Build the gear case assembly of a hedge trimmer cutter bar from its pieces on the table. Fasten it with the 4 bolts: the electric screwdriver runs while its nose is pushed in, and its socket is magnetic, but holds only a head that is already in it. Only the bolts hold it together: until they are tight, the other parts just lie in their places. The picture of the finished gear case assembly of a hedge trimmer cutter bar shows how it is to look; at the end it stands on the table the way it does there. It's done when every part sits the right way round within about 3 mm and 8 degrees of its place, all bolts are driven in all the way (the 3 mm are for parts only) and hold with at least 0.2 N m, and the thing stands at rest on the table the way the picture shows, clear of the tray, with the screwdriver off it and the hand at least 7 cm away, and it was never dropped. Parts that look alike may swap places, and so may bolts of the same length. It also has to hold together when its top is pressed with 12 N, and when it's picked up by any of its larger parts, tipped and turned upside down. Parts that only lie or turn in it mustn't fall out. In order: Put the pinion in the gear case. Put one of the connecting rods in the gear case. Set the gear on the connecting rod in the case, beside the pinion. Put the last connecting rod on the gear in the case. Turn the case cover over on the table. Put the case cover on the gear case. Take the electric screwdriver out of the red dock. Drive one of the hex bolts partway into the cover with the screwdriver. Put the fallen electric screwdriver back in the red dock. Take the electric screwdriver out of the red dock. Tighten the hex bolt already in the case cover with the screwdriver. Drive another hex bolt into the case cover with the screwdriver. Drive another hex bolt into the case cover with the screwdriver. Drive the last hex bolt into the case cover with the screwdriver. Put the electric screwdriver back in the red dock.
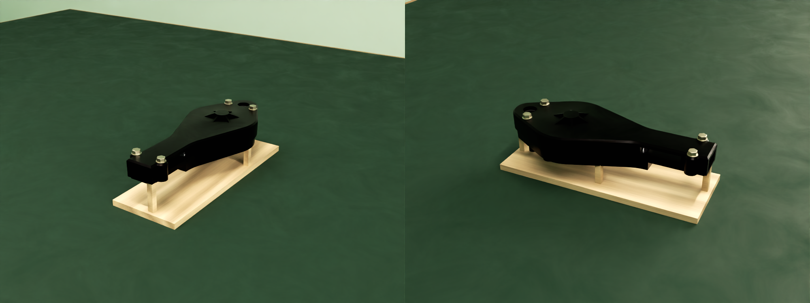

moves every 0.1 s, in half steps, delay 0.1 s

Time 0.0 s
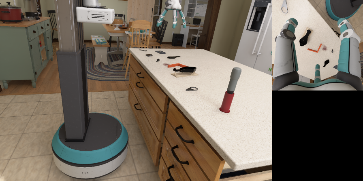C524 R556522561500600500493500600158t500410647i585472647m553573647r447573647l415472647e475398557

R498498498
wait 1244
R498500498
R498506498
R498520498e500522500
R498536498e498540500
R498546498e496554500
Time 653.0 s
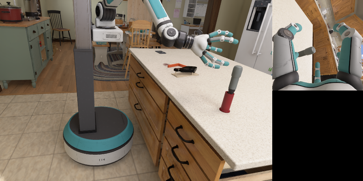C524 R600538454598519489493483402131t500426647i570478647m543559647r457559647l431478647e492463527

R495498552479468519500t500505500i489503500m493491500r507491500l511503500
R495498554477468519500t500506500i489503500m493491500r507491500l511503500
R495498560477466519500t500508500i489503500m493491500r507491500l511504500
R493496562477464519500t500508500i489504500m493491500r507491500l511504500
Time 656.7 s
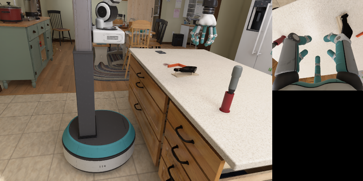C524 R597539509500600500583500556065t500459647i539487647m524533647r476533647l461487647e509443542

B500436500
B500434500
B499433500
B499434499
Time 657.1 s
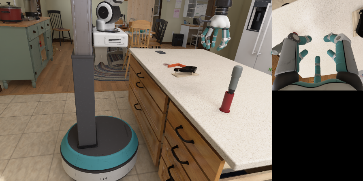C524 R604539482500600501583500556065t500459647i539487647m524533647r476533647l461487647e515443514

B500437499
B500441500
B500446500
B500453500
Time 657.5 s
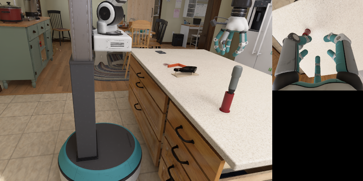C524 R610539455500600501583499556065t500459647i539487647m524533647r476533647l461487647e521443488

B500461500
B500469500
B500479500
B500489500
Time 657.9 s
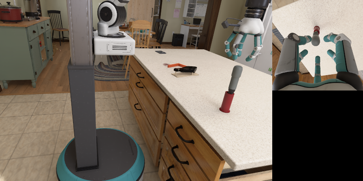C524 R614539439500600501583499556065t500459647i539487647m524533647r476533647l461487647e524443475

hold
hold
hold
hold
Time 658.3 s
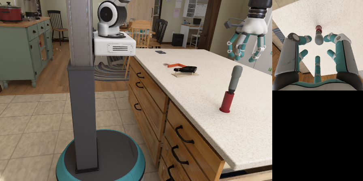C524 R614539438500600500583500556065t500459647i539487647m524533647r476533647l461487647e525443474

hold
hold
hold
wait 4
R498504502
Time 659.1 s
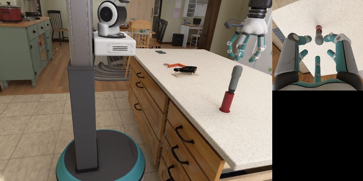C524 R614539438500600501583500556065t500459647i539487647m524533647r476533647l461487647e525443474

R496514506
R497522510
R497522510
R496514506
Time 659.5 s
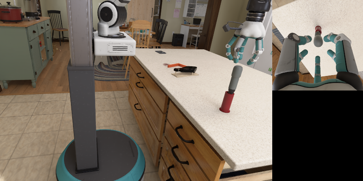C524 R614543440500600501583500556065t500459647i539487647m524533647r476533647l461487647e525444474

hold
R498500502
R498498502
hold
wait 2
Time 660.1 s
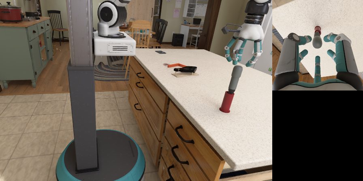C524 R614544440500600501583500556065t500459647i539487647m524533647r476533647l461487647e526444474

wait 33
Rt500501500i499500500m500499500r500499500l501500500
R498504500498500500500
R498512500
R498526500498500498500t500502499i498501499m499498499r501498499l502501499
R500540500t500506498i492503498m495494498r505494498l507503498
R500548498t500510497i486505496m492488496r509488496l513505496
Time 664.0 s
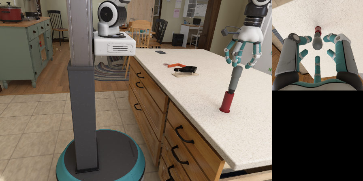C524 R614549440501600499583500556062t500461647i538488647m523532646r477532647l462488646e527445474

R500548498t500514495i481506493m488484493r512484493l518506493
R500546498t500497501i504499501m502503501r498503501l497499501
R500546498i510497503m506508503l491497503
R500548498i514495505m509512505r491512505l487496505
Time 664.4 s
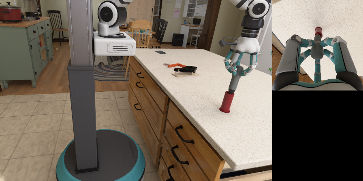C524 R615559439501600499583500556042t500469644i527491644m516523643r484523643l472491643e531449472

R498548500i507498502m504506502r496506502l494498502
R496538502i502499501m501502501r498502501l498499501
R498526502
R500512500i499500500
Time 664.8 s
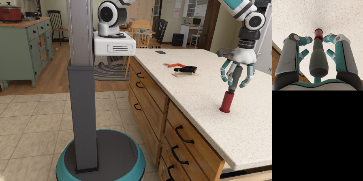C524 R615569439501600499583500556060t500463646i537488647m522531647r478531647l463488647e534453471

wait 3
R498498500
hold
R498500500
R498502502
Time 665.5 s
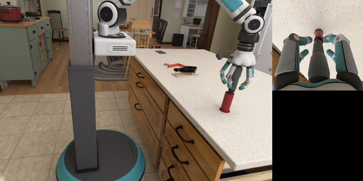C524 R615570439501600499583500556060t500462646i537488647m522531647r477531647l463488647e534453471

R498506502
R496508502
R496508502
R498506502
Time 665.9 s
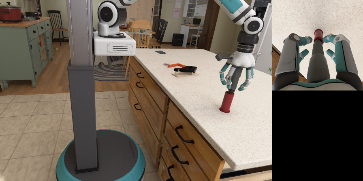C524 R615572439501600499583500556060t500462646i537488647m522531647r477531647l463488647e534454471

R498506502
R498510502
R498512502
R496516502
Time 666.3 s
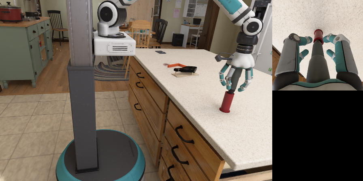C524 R615573440501600499583500556060t500462646i537488647m522531647r477531647l463488647e535454471

R498498500500500500500
hold
hold
hold
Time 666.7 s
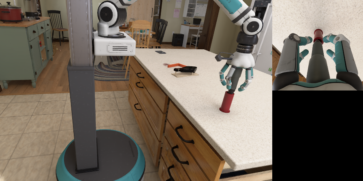C524 R615572440501600499583499556060t500462646i537488647m522531647r477531647l463488647e535454471

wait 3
Ri498501500m499498500r501498500l502501500
Rt500504501i494502500m497495500r503496500l505502500
Rr504496500l505502500
Rt500504501i494502500m497495500r504496500l505502500
Rt500506500i494502500m496495500r504495500l505502500
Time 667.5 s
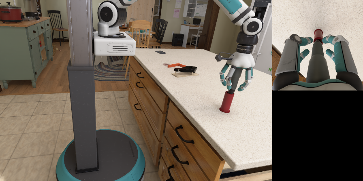C524 R615572440501600499583499556052t500466647i532490647m520527647r480528647l467490647e535454471

Rt500506500i494502500r503495500l505502500
Rt500507500i494502500m496495500r503495500l506501500
Rt500506500i494502500m496495500r503495500l506501500
Rt500506500i494502500m496495500r503495500l506501500
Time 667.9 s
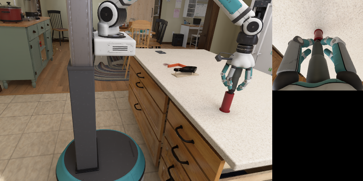C524 R615572440501600499583499556039t500473647i525492647m516522647r484523647l473491647e535454471

Rt500507499i494502499m496495499r504495499l506502499
Rt500501499i499500499m496495499r504495499l506502499
R498502500500498500500m497495500r504495500l505502500
Rm500499500l505502500
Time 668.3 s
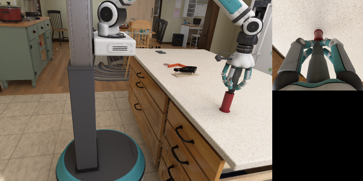C524 R615572440501600499583500556029t500475647i523493648m513518647r488517646l479493647e535454471

Ri499500499r501498500l499500500
Rt500513494i483506491m490486490r509488491l515505491
Rt500525486i467511479m480473477r518475478l530510478
Rt500533478i458514465m474465463r524467464l541513464
Rm475465464
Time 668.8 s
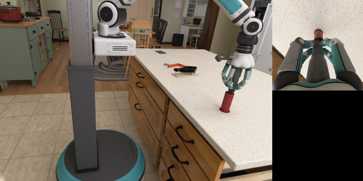C524 R615573440501600499582500557024t500477646i522493646m511516646r490514646l481494646e535454471

Rl539512466
R498494502i460512467m477465465r523468466l539511466
R496486502
R496478502500500502500
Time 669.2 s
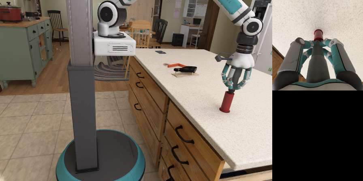C524 R615573440501600499582500557023t500477646i521494646m510516646r490514646l482494646e534453471

R494472502
R496462502
R496452500m478465465
R498438498
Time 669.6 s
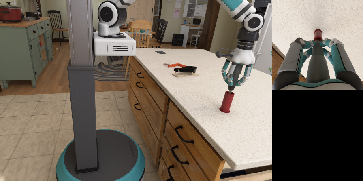C524 R614566440500600499582500557023t500477646i521494646m510516646r490514646l482494646e532450472

R496424498
R498418498
R498426498
R498444500
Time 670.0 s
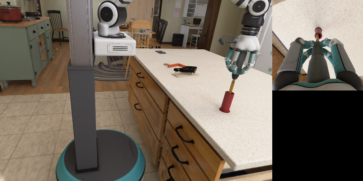C524 R614551440500600499582500557023t500477646i521493646m510516646r490514646l482494646e527445474

R498464500m478464465
R498478500
hold
R498494502
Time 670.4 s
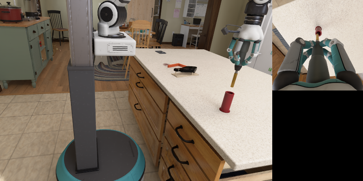C524 R614544439500600499582500557023t500477646i521493646m510516646r490514646l482494646e525443474

hold
Rl539510466
Rr523468465
Rm479464465
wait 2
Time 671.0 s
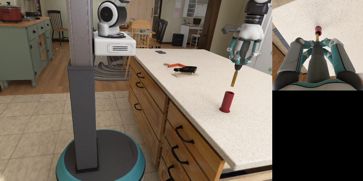C524 R614544440500600499582500557023t500477646i521493646m510516646r490514645l482494646e525443475

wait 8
Rr522468466
Ri460513467
hold
hold
hold
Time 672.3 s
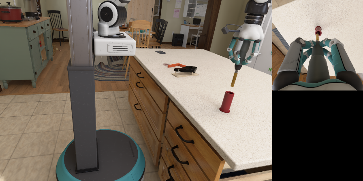C524 R614544440500600499582500557023t500477646i521493646m511516646r490514645l482494646e525444474

hold
hold
hold
hold
Rm480464466
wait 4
Rl540509465
hold
hold
hold
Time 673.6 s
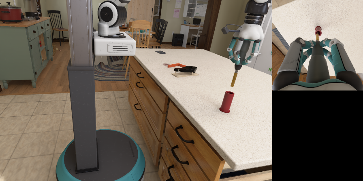C524 R614544440500600499582500557023t500477646i522493646m511516646r490514645l482494646e525444474

Rl539510465
hold
hold
Rm480463465
hold
Ri459512466
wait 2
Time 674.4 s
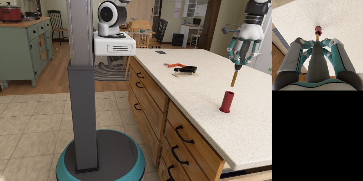C524 R614544440500600499582500557023t500477646i522493646m511516646r490514645l482494646e525444474

R495498510500502500500i459513466
R491500525500504500500
R485498547500508500500
R478498567500510500500
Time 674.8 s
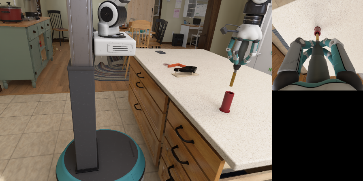C524 R613545443500600499584501555023t500477646i521493646m511516646r490514645l482494646e524442477

R473498584500514500500
R469500596500516500500
R467500600500516500500
R469502600502516500500m481463466
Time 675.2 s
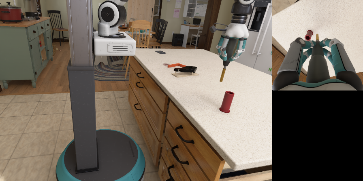C524 R607546462500600499589501546023t500477646i522493646m511516646r490514645l482494646e518436485

R470498602502516500500
R468494602502516500500
R465494600502516500500
R467498600500516500500
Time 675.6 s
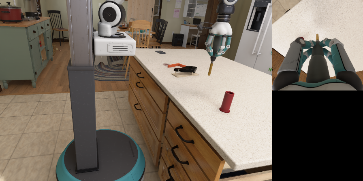C524 R601546485500600499594500534023t500477646i522493646m511515646r490514645l482494646e512431493

R467500600500516500500
R469502600502516500500
R471504600502516500500
R473504600502516500500
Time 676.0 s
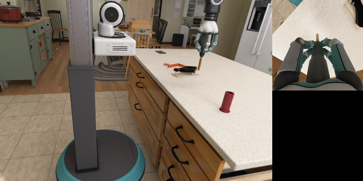C524 R594547507501600499598500522023t500477646i522493646m511515646r490514645l482494646e508429500

R475502598502516500500t500532478
R475500596502516500500
R473500596502516500500
R473500598502516500500t500531479
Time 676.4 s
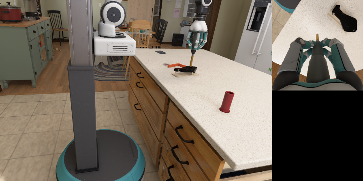C524 R589548529501600499600499510023t500477646i522493646m511515646r490514645l482494646e506429507

R471500598502516500500
R469500598502516500500r521468467l540509466
R469498596502516500500t500532478
R469496596502516500500
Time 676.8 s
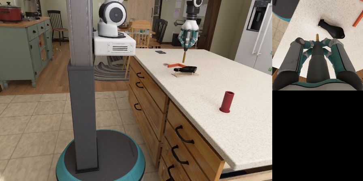C524 R583549551501600499600499497023t500477646i522493646m511515646r490514645l482494646e506431514

R471496596502516500500
R475496598502516500500r522469467
R473500596502516500500
R471502594502516500500l539511466
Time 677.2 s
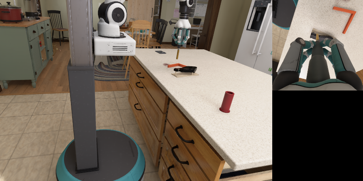C524 R577549573501600499599499485023t500477646i522494646m511515646r490513645l482493646e506433523

R469496594502516500500
R471492592502516500500
R473494592502516500500i458512466
R475498596502516500500
